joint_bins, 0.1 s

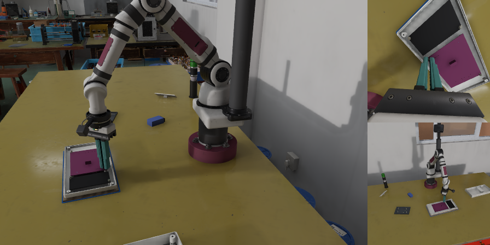R joints -10 38 112 -9 35 128, 367 66 797, -1 0 -100, 81 -59 0, 5. Camera 314 918 1303, -20 -89 -41, -97 22 0

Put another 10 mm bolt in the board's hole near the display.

128 127 130 129 125 163 0
